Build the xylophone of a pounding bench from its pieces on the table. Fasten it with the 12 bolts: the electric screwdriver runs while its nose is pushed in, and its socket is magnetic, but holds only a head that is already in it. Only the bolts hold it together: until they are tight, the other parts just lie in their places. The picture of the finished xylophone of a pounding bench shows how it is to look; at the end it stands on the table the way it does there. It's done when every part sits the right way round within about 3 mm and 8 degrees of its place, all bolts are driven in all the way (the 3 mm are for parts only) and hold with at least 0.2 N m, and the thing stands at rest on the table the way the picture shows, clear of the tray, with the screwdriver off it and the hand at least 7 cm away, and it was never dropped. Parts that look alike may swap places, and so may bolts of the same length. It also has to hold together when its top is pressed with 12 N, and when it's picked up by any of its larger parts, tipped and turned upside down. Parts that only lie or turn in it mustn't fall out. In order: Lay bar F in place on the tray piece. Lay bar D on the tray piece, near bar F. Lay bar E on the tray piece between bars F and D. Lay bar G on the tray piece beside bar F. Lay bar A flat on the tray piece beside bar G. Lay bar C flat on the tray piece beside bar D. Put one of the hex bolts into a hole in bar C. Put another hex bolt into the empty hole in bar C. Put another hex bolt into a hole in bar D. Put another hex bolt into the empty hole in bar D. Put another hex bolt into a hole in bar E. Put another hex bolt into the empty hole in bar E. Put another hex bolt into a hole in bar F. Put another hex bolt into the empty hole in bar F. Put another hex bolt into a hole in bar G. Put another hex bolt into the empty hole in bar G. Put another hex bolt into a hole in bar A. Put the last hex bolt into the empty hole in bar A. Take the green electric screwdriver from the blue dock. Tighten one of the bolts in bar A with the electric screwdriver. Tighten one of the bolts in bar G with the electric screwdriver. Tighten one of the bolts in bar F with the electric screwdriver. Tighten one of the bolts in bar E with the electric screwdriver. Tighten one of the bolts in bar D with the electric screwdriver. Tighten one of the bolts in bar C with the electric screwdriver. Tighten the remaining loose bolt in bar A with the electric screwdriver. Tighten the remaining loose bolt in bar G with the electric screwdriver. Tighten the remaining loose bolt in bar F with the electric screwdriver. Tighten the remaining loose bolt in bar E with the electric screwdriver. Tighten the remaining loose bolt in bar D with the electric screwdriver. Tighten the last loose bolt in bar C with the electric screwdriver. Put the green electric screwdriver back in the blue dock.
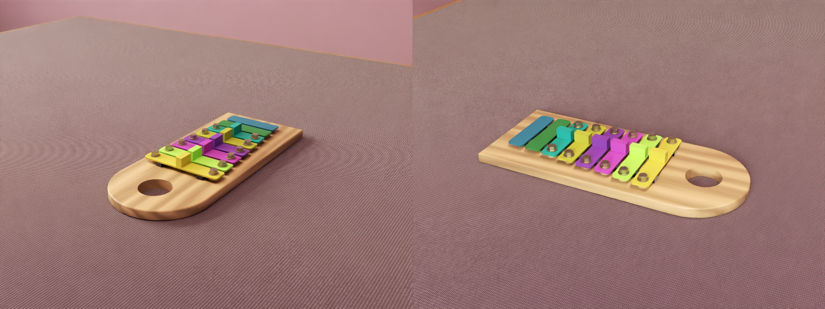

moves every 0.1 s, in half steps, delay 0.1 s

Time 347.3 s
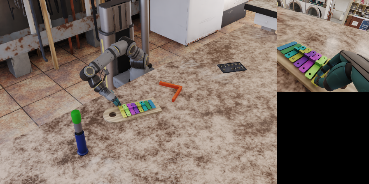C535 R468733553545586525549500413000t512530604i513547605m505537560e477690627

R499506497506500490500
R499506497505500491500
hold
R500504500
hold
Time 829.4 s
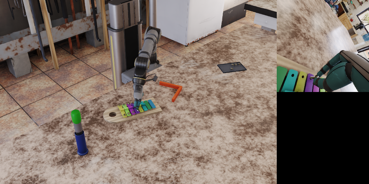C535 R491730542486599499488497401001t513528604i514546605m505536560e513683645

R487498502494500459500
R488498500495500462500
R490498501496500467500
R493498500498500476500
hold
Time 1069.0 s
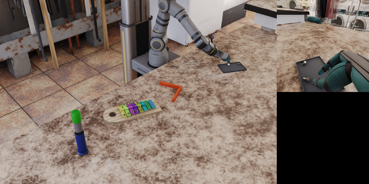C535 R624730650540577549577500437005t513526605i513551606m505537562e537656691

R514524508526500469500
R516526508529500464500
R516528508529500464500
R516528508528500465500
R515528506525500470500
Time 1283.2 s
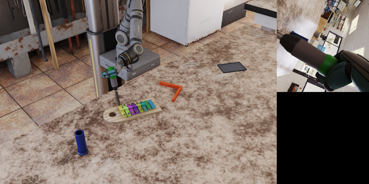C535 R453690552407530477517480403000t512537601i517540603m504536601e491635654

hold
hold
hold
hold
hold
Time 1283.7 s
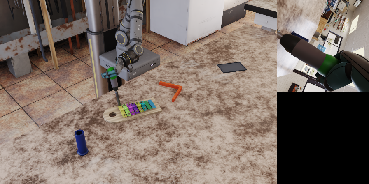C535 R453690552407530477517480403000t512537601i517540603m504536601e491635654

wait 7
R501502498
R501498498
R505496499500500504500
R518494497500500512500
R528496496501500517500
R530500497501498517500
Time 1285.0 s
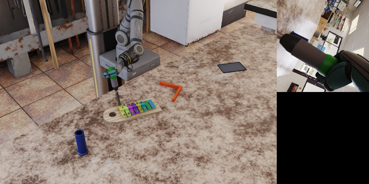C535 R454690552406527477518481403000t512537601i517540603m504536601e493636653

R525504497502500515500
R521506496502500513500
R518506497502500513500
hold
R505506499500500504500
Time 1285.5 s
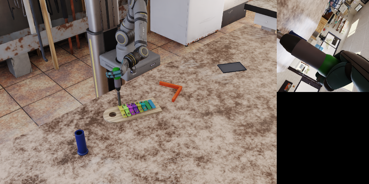C535 R459689552404518477520484403000t512537601i517540603m504536601e496638652

hold
hold
hold
hold
Ri498477484
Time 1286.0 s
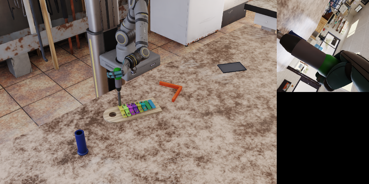C535 R460689552404518477520483403000t512537601i517540603m504536601e496638652

hold
hold
hold
hold
hold
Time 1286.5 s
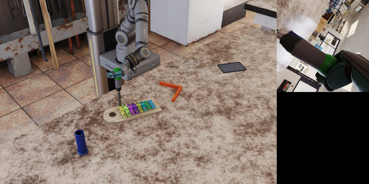C535 R460690552404518477520484403000t512537601i517540602m504536601e496638652

hold
hold
hold
R498504499
R498510499
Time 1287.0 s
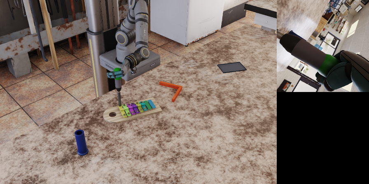C535 R460690552404518477520484403000t512537601i517540602m504536601e496638652

R500514500
R500514500
R500512500
R498512499
R499512497
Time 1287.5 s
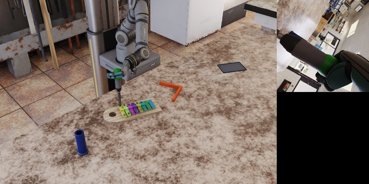C535 R459691552404518477520483403000t512537601i517540602m504536601e497638651

R499512497
hold
hold
hold
hold
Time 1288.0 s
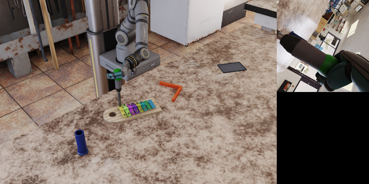C535 R459691552404519477520483403000t512537601i517540602m504536601e497638651

hold
hold
hold
hold
R501510498501500503500
hold
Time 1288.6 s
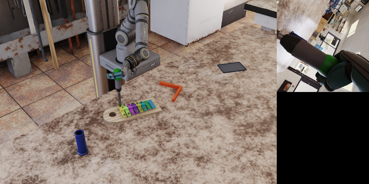C535 R459691552404519477520483403000t512537601i517540602m504536601e497638651

Ri498478485
hold
hold
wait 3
R498506499
R501442498
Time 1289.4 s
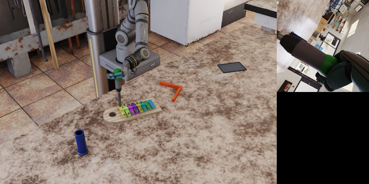C535 R460691552405519477520483403000t512537601i517540602m504536601e497638651

R502356497
R501334498
R496378502t506518492
hold
hold
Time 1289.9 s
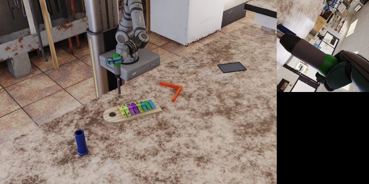C535 R460669551404518477520484403000t512537601i517540602m504536601e486633659

hold
hold
hold
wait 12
R508502498504500498500
R519508495508498495500
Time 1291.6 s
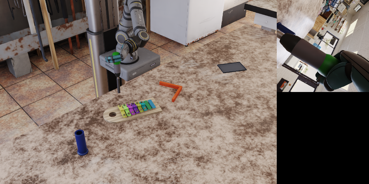C535 R460669551404517477520484403000t512537601i518540602m504536601e486633659

R537518492512498491500t507518492
R554528488520498486500
R573540483525498482500
R588550478531496479500
R599554475533496476500
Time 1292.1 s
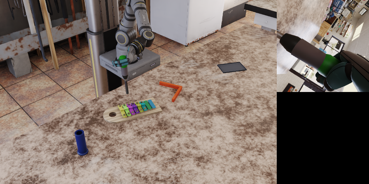C535 R471675549406529479520496402000t512536601i518540602m504536601e491635656

R601556474536498475500
R603554475536500475500
R601554474536500475500
R595552478533502476500
R584548480529502478500
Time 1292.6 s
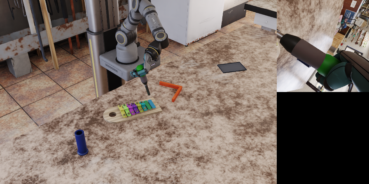C535 R492687544413547489521516404000t512536601i518540602m504536601e501642646

R565536485523502481500
R545526487517502487500
R526514492
R512506496505500496500
hold
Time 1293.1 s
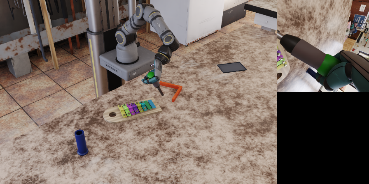C535 R501693542417555496521525406000t512536601i518540602m504536601e504648640

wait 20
Rt507519491
hold
hold
hold
hold
hold
hold
hold
hold
hold
hold
hold
hold
R497496501498500499500
R490494501496500500500
R477490503487500502500i498478486
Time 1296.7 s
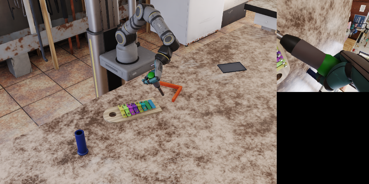C535 R501693542417555495522525406000t512536601i518540602m504536601e504648640

R463484503476502504500
R450478505468502507500
R442474507463502508500i498477485
R439474508460504509500t506518492
R438476510459504510500
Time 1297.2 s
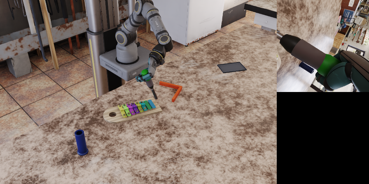C535 R491689543414548485519504402000t512537601i518540603m504536601e502642647

R444480508462506510500
R452486506465504507500
R465496505474504505500
R479508504484502504500
R491514504492502502500
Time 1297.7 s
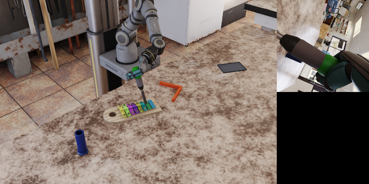C535 R482686544411540478517484403000t512536601i518540603m504536601e503641651

R497516501
R500512500
hold
hold
hold
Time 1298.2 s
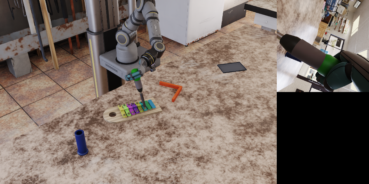C535 R482689544410538478516482403000t512536601i517540603m504536601e505642651

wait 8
R500500500
R500504500
R500508500
R500508500
R501506498
R501504498
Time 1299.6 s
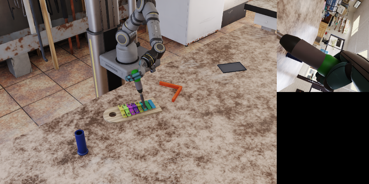C535 R482690544410538478516482403000t512536601i517540603m504536601e505643650

R501506498
R500506500
R502508501
R502508501
hold
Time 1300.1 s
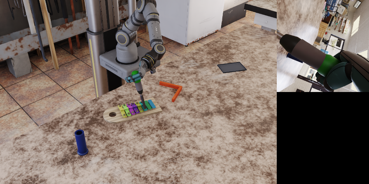C535 R482692544410538478516482403000t512537601i517540603m504536601e506643650

hold
hold
R501504498
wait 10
Ri498477484
hold
R503500499501500503500
R513496501499500509500
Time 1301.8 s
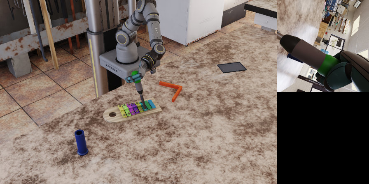C535 R482692544411539478516482403000t512536601i517540602m504536601e506643650

R525494501498500515500
R531494502498500520500
R534498502499500521500
R528502503499500518500
R525506501498500515500
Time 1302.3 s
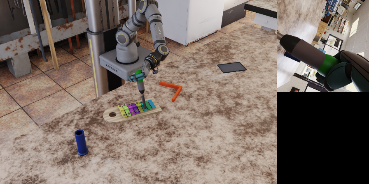C535 R486690544407530478518483403000t512536601i517540602m504536601e510646650

R522506502499500513500
R522506502500500512500
hold
hold
R505506499500500504500
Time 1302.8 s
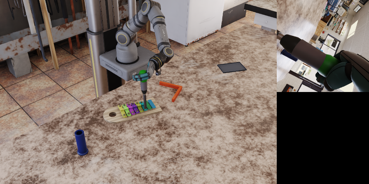C535 R490690545405523477519483403000t512536601i517540602m504536601e512647650

R508506498500500507500i498478485
R510504499
R507504500500500507500
R503504499500500504500
hold
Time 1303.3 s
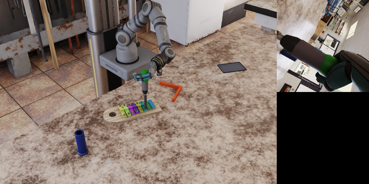C535 R492690545405521477519483403000t512536601i517540602m504536601e513648650

hold
hold
hold
hold
hold
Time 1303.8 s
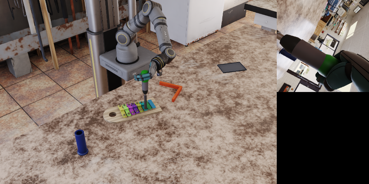C535 R492690545405520477519483403000t512536601i517540602m504536601e513648650

hold
hold
R499506497
R499512497
R498516499t507519492
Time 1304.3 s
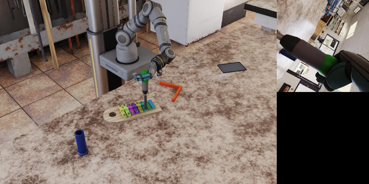C535 R492690545405520477520483403000t512536601i517540602m504536601e513648650

hold
R500514500
R501514498
R499514497
R499514497
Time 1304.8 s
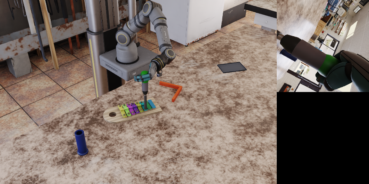C535 R492691545405520477519483403000t512536601i517540602m504536601e513649649

hold
hold
hold
hold
hold
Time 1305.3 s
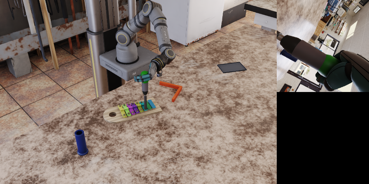C535 R491691545405521477520483403000t512536601i517540602m504536601e513649649

hold
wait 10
R499496497
R501420498
R502344497
R498342499t507519491i498478486
